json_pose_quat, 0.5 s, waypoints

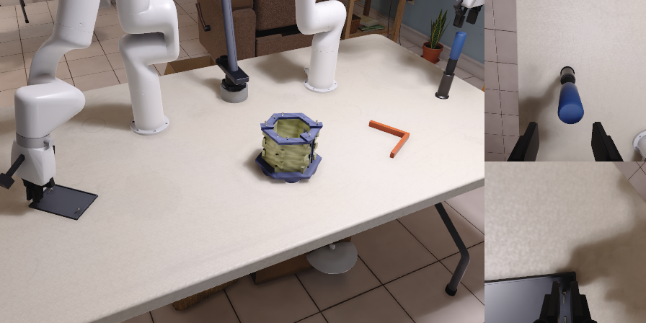R 309 -696 807, 3 -25 -97, -71 -68 15, 11. L 305 697 1045, 0 0 -100, 10 -99 0, 56. Camera 1308 -566 1572, -72 33 -62, 42 91 0
{"right": {"position": [0.309, -0.696, 0.807], "rotation": [0.108, 0.915, -0.383, 0.064], "gripper": 0.011}, "left": {"position": [0.305, 0.697, 1.045], "rotation": [0.000, -0.999, -0.051, 0.001], "gripper": 0.056}}

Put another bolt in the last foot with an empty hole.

{"right": {"position": [0.309, -0.697, 0.789], "rotation": [0.112, 0.915, -0.382, 0.068]}}
